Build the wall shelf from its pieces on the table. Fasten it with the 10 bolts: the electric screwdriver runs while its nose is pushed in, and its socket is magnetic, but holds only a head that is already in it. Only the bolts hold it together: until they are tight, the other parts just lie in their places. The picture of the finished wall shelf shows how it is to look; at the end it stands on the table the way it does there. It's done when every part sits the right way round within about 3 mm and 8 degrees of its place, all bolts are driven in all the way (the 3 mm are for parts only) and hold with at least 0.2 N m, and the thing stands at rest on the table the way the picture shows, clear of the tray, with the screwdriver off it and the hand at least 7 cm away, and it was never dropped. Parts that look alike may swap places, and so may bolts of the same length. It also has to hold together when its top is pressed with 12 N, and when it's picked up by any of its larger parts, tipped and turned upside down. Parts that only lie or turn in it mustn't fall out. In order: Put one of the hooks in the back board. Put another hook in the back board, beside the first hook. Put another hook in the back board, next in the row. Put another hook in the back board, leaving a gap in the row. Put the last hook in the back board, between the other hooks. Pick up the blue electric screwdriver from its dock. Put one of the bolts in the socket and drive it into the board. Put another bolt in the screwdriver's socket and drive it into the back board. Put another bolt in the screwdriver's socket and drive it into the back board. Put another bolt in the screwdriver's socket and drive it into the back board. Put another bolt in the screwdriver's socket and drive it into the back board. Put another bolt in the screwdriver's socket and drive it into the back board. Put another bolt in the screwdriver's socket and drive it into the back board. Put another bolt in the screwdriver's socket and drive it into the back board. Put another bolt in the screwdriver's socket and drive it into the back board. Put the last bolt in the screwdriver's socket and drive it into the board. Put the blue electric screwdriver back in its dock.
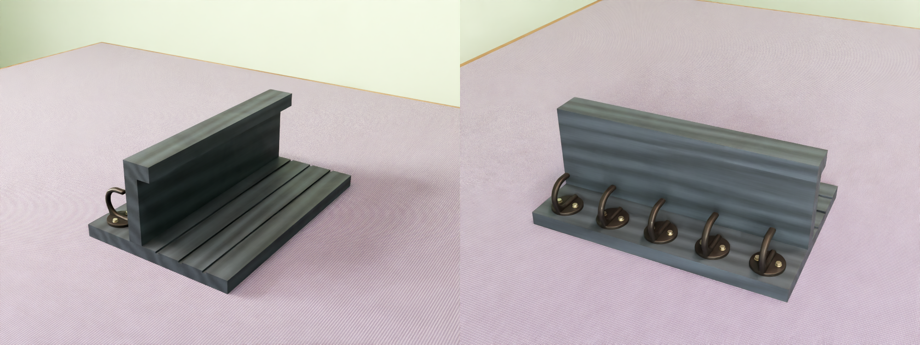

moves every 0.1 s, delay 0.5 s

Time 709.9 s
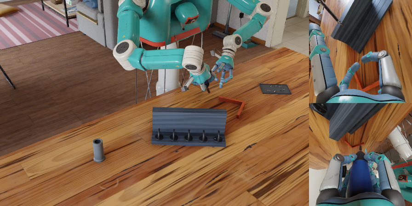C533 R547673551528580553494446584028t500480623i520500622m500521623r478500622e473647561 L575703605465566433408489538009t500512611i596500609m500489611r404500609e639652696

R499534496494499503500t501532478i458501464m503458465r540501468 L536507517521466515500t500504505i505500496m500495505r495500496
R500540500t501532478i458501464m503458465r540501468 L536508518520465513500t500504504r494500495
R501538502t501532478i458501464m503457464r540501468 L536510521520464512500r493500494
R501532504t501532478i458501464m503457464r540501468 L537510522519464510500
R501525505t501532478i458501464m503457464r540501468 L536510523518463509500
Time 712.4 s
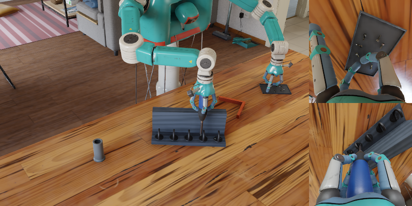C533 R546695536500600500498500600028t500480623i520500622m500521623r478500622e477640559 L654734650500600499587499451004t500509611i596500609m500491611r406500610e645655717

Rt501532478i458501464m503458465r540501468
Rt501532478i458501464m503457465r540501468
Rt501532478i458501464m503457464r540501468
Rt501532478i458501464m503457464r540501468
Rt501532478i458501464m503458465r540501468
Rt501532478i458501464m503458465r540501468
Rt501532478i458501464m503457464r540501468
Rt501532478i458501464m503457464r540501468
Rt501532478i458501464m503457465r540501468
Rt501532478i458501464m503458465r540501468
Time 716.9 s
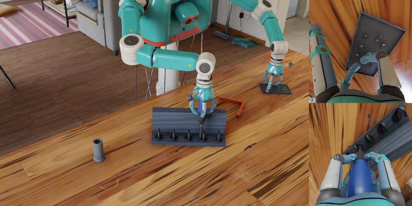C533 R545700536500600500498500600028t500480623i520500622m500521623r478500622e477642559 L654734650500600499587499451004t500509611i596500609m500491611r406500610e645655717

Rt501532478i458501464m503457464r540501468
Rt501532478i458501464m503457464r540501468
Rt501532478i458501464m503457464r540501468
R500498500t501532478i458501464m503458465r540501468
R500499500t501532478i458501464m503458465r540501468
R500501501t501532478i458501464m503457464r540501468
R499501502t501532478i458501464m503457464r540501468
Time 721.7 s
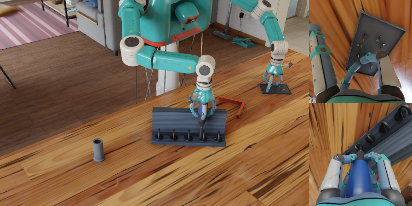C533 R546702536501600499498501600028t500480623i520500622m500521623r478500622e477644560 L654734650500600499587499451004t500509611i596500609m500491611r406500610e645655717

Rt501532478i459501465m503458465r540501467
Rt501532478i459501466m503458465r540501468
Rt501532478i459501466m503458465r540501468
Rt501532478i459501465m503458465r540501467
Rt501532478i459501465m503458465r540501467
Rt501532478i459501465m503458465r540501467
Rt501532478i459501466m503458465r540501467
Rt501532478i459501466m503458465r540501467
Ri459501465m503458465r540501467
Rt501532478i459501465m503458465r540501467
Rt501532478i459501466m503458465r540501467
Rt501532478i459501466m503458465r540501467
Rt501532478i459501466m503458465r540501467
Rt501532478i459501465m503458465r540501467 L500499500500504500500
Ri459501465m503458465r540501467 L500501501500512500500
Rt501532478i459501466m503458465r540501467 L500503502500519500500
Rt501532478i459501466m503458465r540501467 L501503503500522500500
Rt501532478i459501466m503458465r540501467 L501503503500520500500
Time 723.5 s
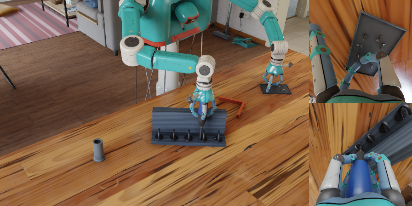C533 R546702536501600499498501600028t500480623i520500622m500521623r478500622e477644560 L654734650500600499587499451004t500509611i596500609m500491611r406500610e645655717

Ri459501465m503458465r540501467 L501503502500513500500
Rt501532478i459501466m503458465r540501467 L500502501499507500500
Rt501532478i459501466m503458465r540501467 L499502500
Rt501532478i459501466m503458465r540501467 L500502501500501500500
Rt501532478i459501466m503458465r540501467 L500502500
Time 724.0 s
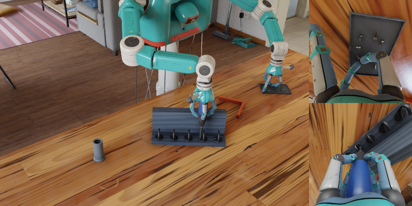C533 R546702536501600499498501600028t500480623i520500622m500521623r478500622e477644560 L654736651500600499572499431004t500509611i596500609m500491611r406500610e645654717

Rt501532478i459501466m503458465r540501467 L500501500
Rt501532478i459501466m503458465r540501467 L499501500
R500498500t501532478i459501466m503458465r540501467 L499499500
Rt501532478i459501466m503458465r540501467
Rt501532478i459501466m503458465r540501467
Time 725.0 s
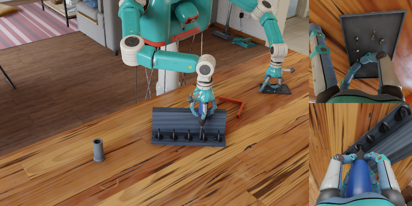C533 R546702536501600499498501600028t500480623i520500622m500521623r478500622e477644560 L655738651500600499562499421004t500509611i596500609m500491611r406500610e645655717

Rt501532478i459501466m503458465r540501467
Rt501532478i459501466m503458465r540501467 Lm500499501
Rt501532478i459501466m503458465r540501467 L500500501t500501501
Rt501532478i459501466m503458465r540501467 Lt500496501m500504501r498500498
Rt501532478i459501466m503458465r540501467 L499500501
Rt501532478i459501466m503458465r540501467 Lt500495500m500505500
Rt501532478i459501466m503458465r540501467 Lt500499499m500502498
Rt501532478i459501466m503458465r540501467 Lt500497497i498500502m500505496r500500499
Rt501532478i459501466m503458465r540501467 Li495500504r502500502
Rt501532478i459501466m503458465r540501467 Li494500505r504500503
Rt501532478i459501466m503458465r540501467 L500497500i495500504r503500502
Rt501532478i459501466m503458465r540501467 L500494500i495500504m500505496r503500502
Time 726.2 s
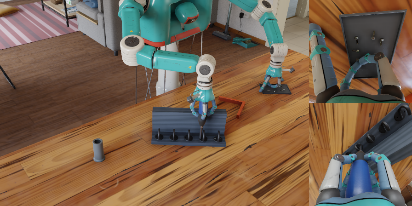C533 R546702536501600499498501600028t500480623i520500622m500521623r478500622e477644560 L654738651500600499562499421000t500505611i596500609m500494612r406500611e645655717

Rt501532478i459501466m503458465r540501467 L500492500i495500504r505500504
Rt501532478i459501466m503458465r540501467 L500491501r506500504
Rt501532478i459501466m503458465r540501467 L500490501
Rt501532478i459501466m503458465r540501467 L499490500r502500501
Rt501532478i459501466m503458465r540501467 L499493500r502500501
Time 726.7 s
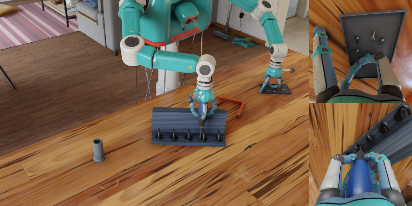C533 R546702536501600499498501600028t500480623i520500622m500521623r478500622e477644560 L654738651500600499562499421000t500505611i591500613m500494611r411500614e645655717

Rt501532478i459501466m503458465r540501467 Lr502500501
Rt501532478i459501466m503458465r540501467 Lr503500501
Rt501532478i459501466m503458465r540501467 L500498500r503500501
Rt501532478i459501466m503458465r540501467 Lr503500501
Rt501532478i459501466m503458465r540501467 Lr503500501
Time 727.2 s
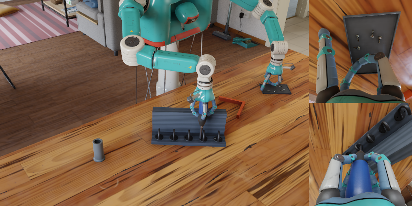C533 R546702536501600499498501600028t500480623i520500622m500521623r478500622e477644560 L654734652500600499562499421000t500505611i586500617m500494611r417500618e646653718

Rt501532478i459501466m503458465r540501467 Lr502500501
Rt501532478i459501466m503458465r540501467 Lm500505497
Rt501532478i459501466m503458465r540501467 Lt500498498i501500499m500504497r499500500
Ri459501466m503458465r540501466 Lr498500499
Ri459501466m503458465r540501466 Lt500498499i502500498m500503498r496500498
Ri459501466m503458465r540501466 Li504500497r496500498
Ri459501466m503458465r540501466 Lt500499499r496500498
Ri459501466m503458465r540501466 Li506500496r497500498
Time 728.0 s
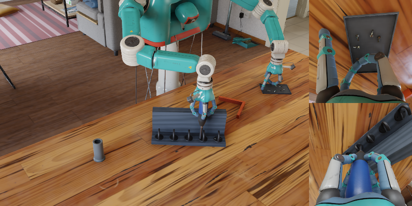C533 R546702536501600499498501600028t500480623i520500622m500521623r478500622e477644560 L654734652500600499562499421000t500505611i586500617m500494611r422500621e646653719

Ri459501466m503458465r540501466 Lr497500498
Ri459501466m503458465r540501466 Lt500498499
Ri459501466m503458465r540501466 Lr498500499
Ri459501466m503458465r540501466
Ri459501466m503458465r540501466 Li501500499
Ri459501466m503458465r540501466 Lr499500500
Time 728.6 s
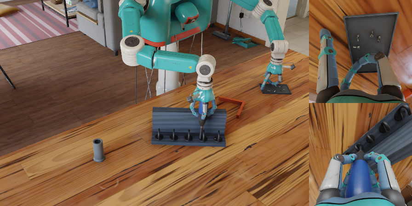C533 R546702536501600499498501600028t500480623i520500622m500521623r478500622e477644560 L654734652500600499562499421000t500506611i585500617m500494611r417500618e646653719

Ri459501466m503458465r540501466
Ri459501466m503458465r540501466
Ri459501466m503458465r540501466 Lr499500499
Ri459501466m503458465r540501466 Lr498500498
Ri459501466m503458465r540501466
Ri459501466m503458465r540501466 Lr501500500
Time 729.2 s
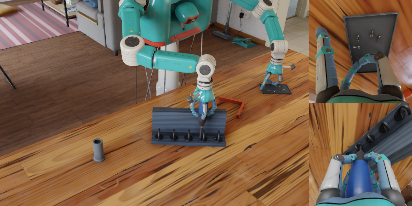C533 R546702536501600499498501600028t500480623i520500622m500521623r478500622e477644560 L654734652500600499562499421000t500506611i589500615m500494611r414500616e646653719

Ri459501466m503458465r540501466
Ri459501466m503458465r540501466
Ri459501466m503458465r540501466
Ri459501466m503458465r540501466
Ri459501466m503458465r541501466
Ri459502466m503458465r541501466
Rt501532477i459502466m503458465r541501466
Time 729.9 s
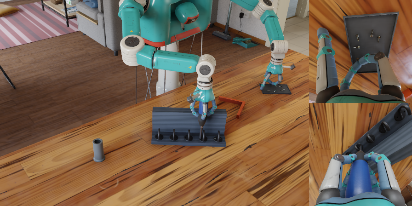C533 R546702536501600499498501600028t500480623i520500622m500521623r478500622e477644560 L654734652500600499562499421000t500506611i588500615m500494611r414500616e646653719

Rt501532477i459502466m503458465r541501466
Ri459502466m503458465r541501466
Ri459502466m503458465r541502466
Ri459502466m503458465r541502466
Ri459502466m503458465r541502466
Ri459502466m503458465r541502466
Ri459502466m503458465r541502466
Ri459502466m503458465r541502466
Ri459502466m503458465r541502466
Ri459502466m503458465r541502466
Ri459502466m502458465r541502466
Ri459502466m502458465r541502466
Ri459502466m502458465r541502466
Ri459502466m502458465r541502466
Ri459502466m502458465r541502466
Ri459502466m502458465r541502466
Ri459502466m502458465r541502466
Ri459502467m502458465r541502466
Ri459502467m502458465r541502466
Ri459502467m502458465r541502466
Ri459502466m502458465r541502466
Ri459502466m502458465r541502466
Ri459502467m502458465r541502466
Ri459502467m502458465r541502466
Ri459502467m502458465r541502466
Ri459502467m502458465r541502466
Ri459502467m502458465r541502466
Ri459502467m502458465r541502466
Ri459502467m502458465r541502466
Ri459502467m502458465r541502466
Ri459502467m502458465r541502466
Ri459502467m502458465r541502466
Ri459502467m502458465r541502466
Ri459502467m502458465r541502466
Ri459502467m502458465r541502466
Ri459502467m502458465r541502466
Ri459502467m502458465r541502466
Ri459502467m502458465r541502466
Ri459502467m502458465r541502466
Ri459502467m502458465r541502466
Ri459502467m502458465r541502466
Ri459502467m502458465r541502466
Ri459502467m502458465r541502466
Ri459502467m502458465r541502466
Ri459502467m502458465r541502466
Ri459502467m502458465r541502466
Ri459502467m502458465r541502466
Ri459502467m502458465r541502466
Ri459502467m502458465r541502466
Ri459502467m502458465r541502466
Ri459502467m502458465r541502466
Ri459502467m502458465r541502466
Ri459502467m502458465r541502466
Ri459502467m502458465r541502466
Ri459502467m502458465r541502466
Ri459502467m502458465r541502466
Ri459502467m502458465r541502466
Ri459502467m502458465r541502466
Ri459502467m502458465r541502466
Ri459502467m502458465r541502466
Ri459502467m502458465r541502466
Ri459502467m502458465r541502466
Ri459502467m502458465r541502466
Ri459502467m502458465r541502466
Ri459502467m502458465r541502466
Ri459502467m502458465r541502466
Ri459502467m502458465r541502466
Ri459502467m502458465r541502466
Ri459502467m502458465r541502466
Ri459502467m502458465r541502465
Ri459502467m502458465r541502465
Ri459502467m502458465r541502466
Ri459502467m502458465r541502466
Ri459502467m502458465r541502465
Ri459502467m502458465r541502465
Ri459502467m502458465r541502465
Ri459502467m502458465r541502465
Ri459502467m502458465r541502465
Ri459502467m502458465r541502465
Ri459502467m502458465r541502465
Ri459502467m502458465r541502465
Ri459502467m502458465r541502465
Ri459502467m502458465r541502465
Ri459502467m502458465r541502465
Ri459502467m502458465r541502465
Ri459502467m502458465r541502465
Ri459502467m502458465r541502465
Ri459502467m502458465r541502465
Ri459502467m502458465r541502465
Ri459502467m502458465r541502465
Ri459502467m502458465r541502465
Ri459502467m502458465r541502465
Ri459502467m502458465r541502465
Ri459502467m502458465r541502465
Ri459502467m502458465r541502465
Ri459502467m502458465r541502465
Ri459502467m502458465r541502465
Ri459502467m502458465r541502465
Ri459502467m502458465r541502465
Ri459502467m502458465r541502465
Ri459502467m502458465r541502465
Ri459502467m502458465r541502465
Ri459502467m502458465r541502465
Ri459502467m502458465r541502465
Ri459502467m502458465r541502465
Ri459502467m502458465r541502465
Ri459502467m502458465r541502465
Ri459502467m502458465r541502465
Ri459502467m502458465r541502465
Ri459502467m502458465r541502465
Ri459502467m502458465r541502465
Ri459502467m502458465r541502465
Ri459502467m502458465r541502465
Ri459502467m502458465r541502465
Ri460502467m502458465r541502465
Ri460502467m502458465r541502465
Ri460502467m502458465r541502465
Ri459502467m502458465r541502465
Ri460502468m502458465r541502465
Ri460502468m502458465r541502465
Ri459502467m502458465r541502465
Ri459502467m502458465r541502465
Ri460502468m502458465r541502465
Ri460502468m502458465r541502465
Ri460502468m502458465r541502465
Ri459502468m502458465r541502465
R499495501i459502468m502458465r541502465 L500490500
R498489500i460502468m502458465r541502465 L499480499500501500500
R498481499i459502467m502458465r541502465 L489477493497511501500
R499473498i459502467m502458465r541502465 L475480486493522502500
R497470499i459502467m502458465r541502465 L465484480489531502500
R496465500i459502467m502458465r541502465 L459487476487537502500
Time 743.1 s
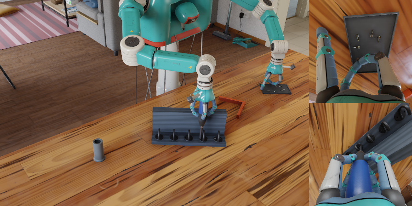C533 R546701536501600499498501600028t500480623i520500622m500521623r478500622e477644560 L654734652500600499562499421000t500506611i589500615m500494611r414500616e646653719

R497459500i459502467m502458465r541502465 L457489476486539501500
R498456500i459502467m502458465r541502465 L457488478485538499500
R500460503503500498500i459502467m502458465r541502465 L457487478484537497500
R501465507506500497500i459502467m502458465r541502466 L457486475483538496500
R501476512511501495500i459502467m502458465r541502466 L457486475482537494500
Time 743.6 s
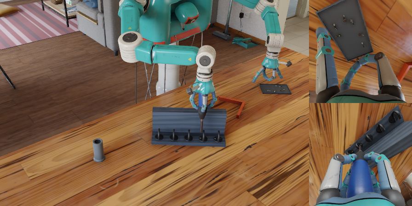C533 R545690535501600499499501600028t500480623i520500623m500521623r478500622e476639558 L643724644495599487529490405000t500506611i589500615m500494611r414500616e648649720

R503486518516502492500i459502467m502458465r541502466 L457486476481536492500
R504496523521502490500i459502467m502458465r541502466 L457487476480535490500
R505503526524501488500i459502467m502458465r541502466 L458487476480534489500
R504506528526501488500i459502467m502458465r541502466 L459488475479533488500
R503505529526502488500i459502467m502458465r541502466 L459487473478532486500
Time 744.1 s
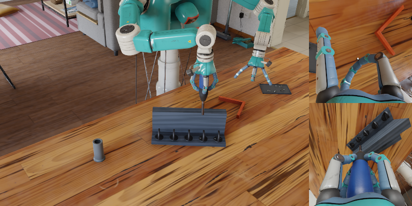C533 R545671537504600506498494600028t500480623i520500623m500521623r478500622e475631557 L619717630482593467458463417000t500506611i589500615m500494611r414500616e647651716

R503505528524502489500i459502467m502458465r541502466 L458487473477531484500
R504505525521501491500i459502467m502458465r541502466 L458487474477530483500e489500474
R506505523515500493500i459502467m502458465r541502466 L461489476478527483500
R507506522510500495500i459502467m502457465r541502466 L465489478479524484500
R506506521506500497500i459502467m502457465r541502466e498511505 L472491483482518487500
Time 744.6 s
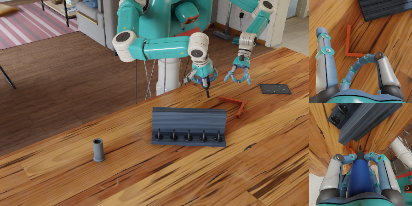C533 R548671551524585546496453588028t500480623i520500623m500521623r479500622e472638558 L596711616472581448413456478000t500505611i589500615m500494611r414500616e644653707

R506506519503500498500i459502467m502457465r541502466 L479493489487512490500
R506505516502500499500i459502467m502458465r541502466 L487495495493506494500
R505503513i459502467m502457465r541502466
R503502509i459502467m502457465r541502466
R502501506i459502467m502457465r541502466
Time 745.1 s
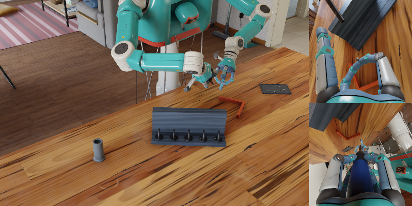C533 R552675564536563569489430570028t500480623i520500623m500521623r479500622e470651562 L574705602465566434408490539000t500505611i589500615m500494611r414500616e637654694

R501501504i459502467m502457465r541502466
R501501504i459502467m502457465r541502466
R500499504i459502467m502457465r541502466
Ri459502467m502457465r541502466
Ri459502467m502457465r541502466
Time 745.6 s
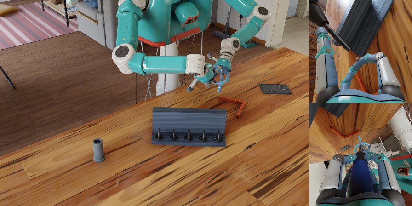C533 R555679571537561570488428568028t500480623i520500623m500521623r479500622e470654564 L570704599464563431411500546000t500505611i589500615m500494611r414500616e634655691

Ri459502467m502457465r541502466
Ri459502467m502457465r541502466
Ri459502467m502457465r541502466
Ri459502467m502457465r541502466
Ri459502467m502457465r541502466
Ri459502467m502457465r541502466
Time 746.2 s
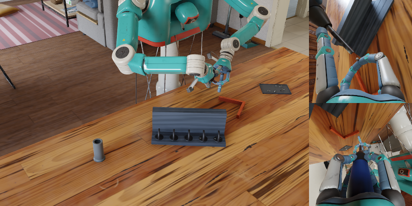C533 R555680573536561570488428568028t500480623i520500623m500521623r479500622e470655565 L570704599464563431411500546000t500505611i589500615m500494611r414500616e634655691

Ri459502467m502457465r541502466
Ri459502467m502457465r541502466
Ri459502467m502457465r541502466
Ri459502467m502457465r541502466
Ri459502467m502457465r541502466
Ri459502466m502457464r541502466
Ri459502466m502457464r541502466
Ri459502467m502458465r541502466
Ri459502467m502458465r541502466
Ri459502466m502457464r541502466
Ri459502467m502457464r541502466
Ri459502467m502457465r541502466
Ri459502467m502458465r541502466
Ri459502466m502458464r541502466
Ri459502466m502457464r541502466
Ri459502466m502457464r541502466
Ri459502467m502458465r541502466
Ri459502467m502458465r541502466
Ri459502466m502457464r541502466
Ri459502466m502457464r540502466
Ri459502466m502457464r540502466
Ri459502467m502458465r541502466
Ri459502466m502458464r540502466
Ri459502466m502457464r540502466
Ri459502466m502457464r540502466
Ri459502466m502458464r540502466
Ri459502466m502458464r540502466
Ri459502466m502458464r540502466
Ri459502466m502457464r540502466
Ri459502466m502457464r540502466
Ri459502466m502458464r540502466
Ri459502466m502458464r540502466
Ri459502466m502458464r540502466
R500498500i459502466m502458464r540502466
R501498500499500501500i459502466m502457464r540502466
R502498501i459502466m502457464r540502466
R502499503i459502466m502458464r540502466
R501501504i459502466m502458464r540502466
R500501504i459502466m502458464r540502466
R500500504i459502466m502457464r540502466
R501499504i459502466m502457464r540502466
R501499503i459502466m502458464r540502466
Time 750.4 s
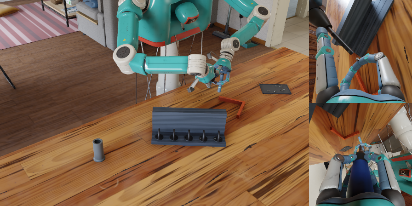C533 R556680573536562570489429569028t500480623i520500623m500521623r479500622e471655564 L570704599464563431411500546000t500505611i589500615m500494611r414500616e634655691

R501499503i459502466m502458465r540502467
R501500503i459502466m502458465r540502467
R500500503i459502466m502457464r540502466 L499497501
R500500503501501502500i459502466m502457464r540502466
R500499502503506507500i459502466m502458465r540502467
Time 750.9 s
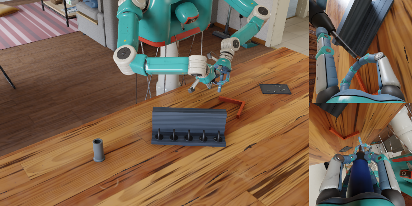C533 R557682574536562570489429569028t500480623i520500623m500521623r479500622e471656565 L570704599464563431411500546000t500505611i589500615m500494611r414500616e634655691

R500498501505510511500i459502466m502458465r540502467 L500498500
R500498501506512513500i459502466m502458465r540502467
R499498501507512514500i459502466m502458465r540502467
R499497501507512514500i459502466m502458465r540502467
R499497501507512513500i459502466m502458465r540502467e498494497
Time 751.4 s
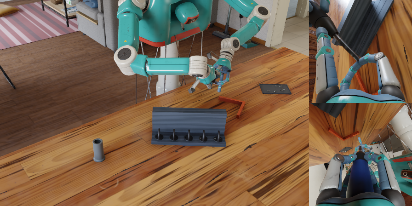C533 R557683576535562570492427568028t500480623i520500623m500521623r479500622e472657565 L570704599464563431411500546000t500506611i589500615m500494611r414500616e634655691

R499497502507512513500i459502466m502457465r540502467 L499498501
R499497501507511513500i459502466m502457464r540502467
R500497501506511513500t501532478i459502466m502457464r540502467
R500497501506512513500i459502466m502458465r540502467
R500497501507512513500i459502466m502458465r540502467
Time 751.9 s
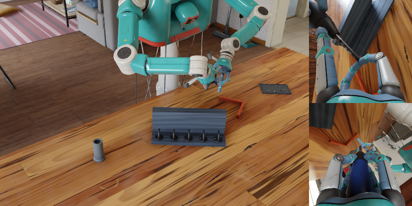C533 R558683576536562570526422557028t500480623i520500623m500521623r478500622e471656565 L570704599464563431411500546000t500506611i589500615m500494611r414500616e634655691

R499497500507512513500i459502466m502457464r540502466
R499497500507511513500i459502466m502457464r540502467
R499497501507511513500i459502466m502457465r540502467
R499497501507512514500i459502466m502458465r540502467
R500497501507512513500i459502466m502458465r540502467
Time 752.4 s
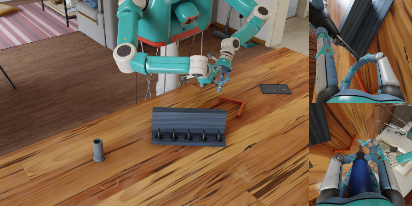C533 R558683576536562570556426537028t500480623i520500623m500521623r478500622e471653564 L570704599464563431411500546000t500505611i589500615m500494611r414500616e634655691

R500497501506512513500i459502466m502457465r540502467
R500498501505510512500i459502466m502457464r540502467
R500498501503505506500i459502466m502457465r540502467
Ri459502466m502458465r540502467
R499497501500500500500i459502466m502458465r540502467
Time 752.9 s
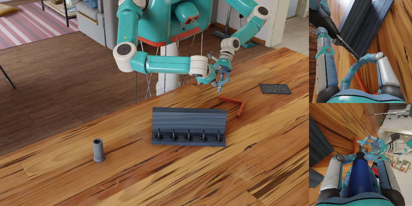C533 R558683576535562570579440512028t500480623i520500623m500521623r478500622e471652563 L570704599464563431411500546000t500505611i589500615m500494611r414500616e634655691

Ri459502466m502457465r540502467
Ri459502466m502457465r540502467
Ri459502466m502458465r540502467
Ri459502466m502458465r540502467
Ri459502466m502457465r540502467
Ri459502466m502457465r540502467
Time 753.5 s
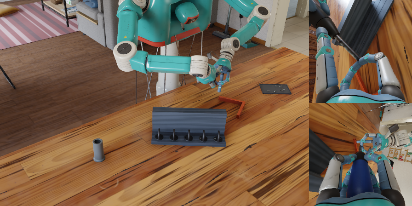C533 R558683576535562570587451499028t500480623i520500623m500521623r478500622e471651563 L570704599464563431411500546000t500505611i589500615m500494611r414500616e634655691

Ri459502466m502458465r540502467
Ri459502466m502458465r540502467
Ri459502466m502457465r540502467
Ri459502466m502457465r540502467
Ri459502466m502458465r540502467
Ri459502466m502458465r540502467
Ri459502466m502457465r540502467
Ri459502466m502457465r540502467
Ri459502466m502458465r540502467
Ri459502466m502458465r540502467
Ri459502466m502457465r540502467
Ri459502466m502457465r540502467
Ri459502466m502458465r540502467
Ri459502466m502458465r540502467
Ri459502466m502457465r540502467
Ri459502466m502457465r540502467
Ri459502466m502458465r540502467
Ri459502466m502458465r540502467
Ri459502466m502457465r540502467
Ri459502466m502457465r540502467
Ri459502466m502457465r540502467
Ri459502466m502458465r540502467
Ri459502466m502458465r540502467
Ri459502466m502457465r540502467
Ri459502466m502457465r540502467
Ri459502466m502457465r540502467
Ri459502466m502458465r540502467
Ri459502466m502458465r540502467
Ri459502466m502457465r540502467
Ri459502465m502457464r540502467
Ri459502466m502457465r540502467
Ri459502466m502458465r540502467
Ri459502466m502458465r540502467
Ri459502465m502457464r540502467
Ri459502465m502457464r540502467
Ri459502466m502458465r540502467
Ri459502465m502458465r540502467
Ri459502466m502458465r540502467
Ri459502465m502457464r540502467
Ri459502465m502457464r540502467
Ri459502466m502458465r540502467
Ri459502465m502458465r540502467
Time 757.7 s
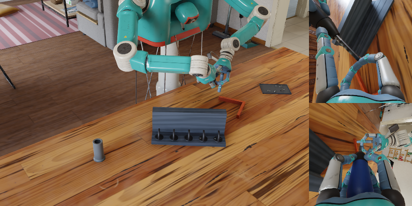C533 R558683576535562570587451499028t500480623i520500623m500521623r478500622e471651563 L570704599464563431411500546000t500505610i589500615m500495610r414500616e634655691

Ri459502465m502458464r540502467
Ri459502465m502457464r540502467
Ri459502465m502458464r540502467
Ri459502465m502458465r540502467
Ri459502465m502458465r540502467
Ri459502465m502458464r540502467
Ri459502465m502457464r540502467
Ri459502465m502458464r540502467
Ri459502465m502458465r540502467
Ri459502465m502458465r540502467
Ri459502465m502458464r540502467
Ri459502465m502457464r540502467
Ri459502465m502458464r540502467
Ri459502465m502458465r540502467
Ri459502465m502458465r540502467
Ri459502465m502458464r540502467
Ri459502465m502457464r540502467
Ri459502465m502458464r540502467
Ri459502465m502458465r540502467
Ri459502465m502458465r540502467
Ri459502465m502458464r540502467
Ri459502465m502457464r540502467
Ri459502465m502458464r540502467
Ri459502465m502458465r540502467
Ri459502465m502458465r540502467
Ri459502465m502458464r540502467
Ri459502465m502457464r540502467
Ri459502465m502458464r540502467
Ri459502465m502458465r540502467
Ri459502465m502458465r540502467
Ri459502465m502458464r540502467
Ri459502465m502457464r540502467
Ri459502465m502458464r540502467
Ri459502465m502458465r540502467
Ri459502465m502458465r540502467
Ri459502465m502458464r540502467
Ri459502465m502457464r540502467
Ri459502465m502458464r540502467
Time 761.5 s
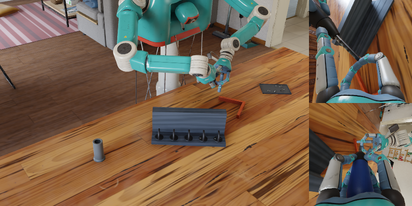C533 R558683576535562570587451499028t500480623i520500623m500521623r478500622e471651563 L570704599464563431411500546000t500505610i589500615m500495610r414500616e634655691

Ri459502465m502458465r540502467
Ri459502465m502458465r540502467
Ri459502465m502458464r540502467
Ri459502465m502457464r540502467
Ri459502465m502458464r540502467
Ri459502465m502458465r540502467
Ri459502465m502458465r540502467
Ri459502465m502458464r540502467
Ri459502465m502457464r540502467
Ri459502465m502458464r540502467
Ri459502465m502458465r540502467
Ri459502465m502458465r540502467
Ri459502465m502458464r540502467
Ri459502465m502457464r540502467
Ri459502465m502458464r540502467
Ri459502465m502458465r540502467
Ri459502465m502458465r540502467
Ri459502465m502458464r540502467 Li502500498
Ri459502465m502457464r540502467 Lt500500499i503500497m500501499r498500499
Ri459502465m502458464r540502467 Lt500504500m500497500r495500497
Ri459502465m502458465r540502468 Lt500506501i504500497m500494501r493500495
Ri459502465m502458465r540502468 Lt500506501i510500492m500493501r492500494
Ri459502465m502458464r540502467 Li509500493
Ri459502465m502457464r540502467 Lr496500497
Ri459502465m502458464r540502467 Li502500498
R499497500i459502465m502458465r540502468
R496494494i459502465m502458465r540502468
R493489486i459502465m502457464r540502467
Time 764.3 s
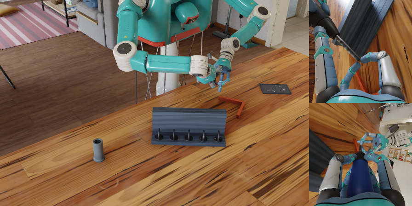C533 R558683576535562570587451499028t500480623i520500623m500521623r478500622e471651563 L570704599464563431411500546007t500511611i593500612m500490611r406500610e634655691

R489488480i459502465m502457464r540502467
R488491477i459502465m502458465r540502468
R489495474495497498500t501532477i459502465m502458465r540502468e500489496 L502495506
R490495473488492495500i459502465m502458464r540502467 L507491513501500500500
R495489475480485492500i459502465m502457464r540502467 L518494518504499500500
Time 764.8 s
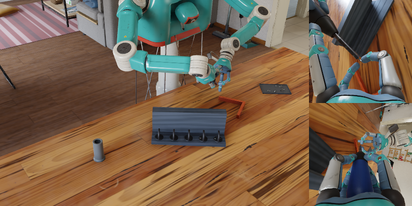C533 R557682574535562570587451499028t500480623i520500623m500521623r478500622e470651562 L570704599464563431411500546010t500512611i596500609m500488611r404500608e634655691

R500484477474478491500i459502465m502457464r540502467 L529501520509497499500t500498500m500502500
R502481477471474491500i459502465m502458465r540502468 L537506523512496499500t500497498i499500501m500505497e520471511
R501481477472473493500i459502465m502458465r540502468 L541508526514495499500t500491494i496500504m500513491r503500502
R500482477473471495500i459502465m502457464r540502468 L542509527514495498500t500487489i495500504m500519483r505500505
R500482478474470497500i459502465m502457464r540502467e512477496 L541509527514495498500t500489492i495500504m500515487r505500504
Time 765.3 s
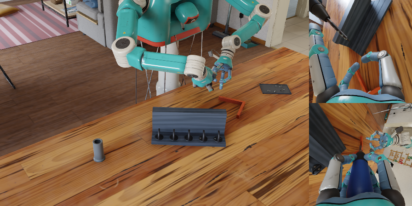C533 R552679560533568565584448513028t500480623i520500623m500521623r478500622e470645560 L573702603464564432411499546010t500512611i596500608m500488611r404500608e636654693

R501483478475469499500i459502465m502457464r540502468 L542509527514494498500t500504504i502500499m500495505r497500498
R501482478476468501500i459502465m502458465r540502468 L544508527514494497500i505500496
R501487480480469503500i459502465m502458465r540502468 L545510526514494497500t500504504
R500494483483473505500i459502465m502457465r540502468 L545511525513494497500
R500512489488481504500i459502465m502457464r540502468 L543511524513494497500
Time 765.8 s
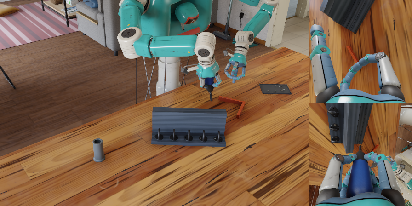C533 R552671546517592535553461575028t500480623i520500623m500521623r478500622e477634557 L594707616471579446407492537000t500505607i592500612m500496606r407500611e646640700

R501529496494490502500i459502465m502457465r540502468 L541511523513493496500
R500539501i459502465m502458465r540502468 L542510524513493496500e502493505
R500539502i459502465m502458465r540502468 L544509525513493496500
R499534504499500500500i459502465m502457465r540502468 L545510524512493495500
R498529506i459502465m502457465r540502468 L543512523512493495500
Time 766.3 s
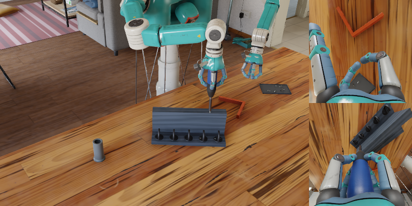C533 R552667534501600503504497600028t500480623i520500623m500521623r479500622e483625556 L619714631481592465403488523004t500509611i596500608m500491611r404500609e651630708

R497522505i459502465m502457465r540502468 L542511523512493495500
R496516504i459502465m502457465r540502468 L539509523511494495500
R497508503i459502465m502457465r540502468 L530513519508496496500
R499501502i459502465m502457464r540502468 L518519514504497497500
Ri459502465m502457464r540502468 L510521508
